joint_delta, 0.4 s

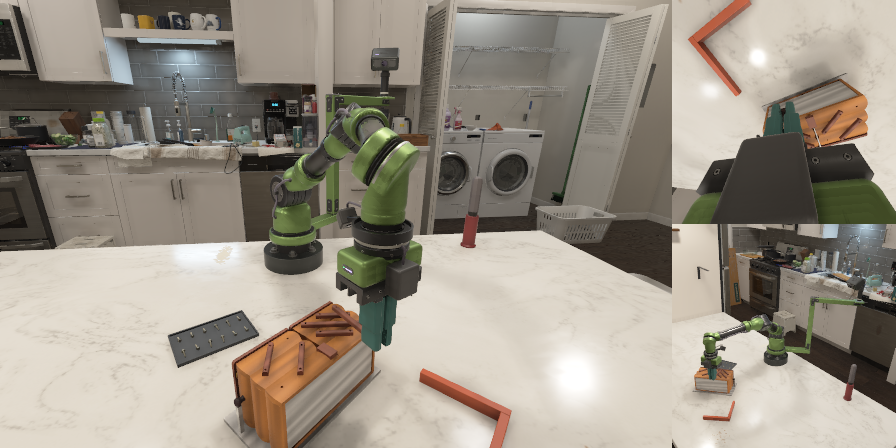R joints 9 54 -51 59 9 99 -67, 459 -296 147, 0 0 -100, -27 -96 0, 7. Camera 634 -599 417, -59 74 -33, 78 62 0

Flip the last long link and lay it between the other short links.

R615538478436517538601493
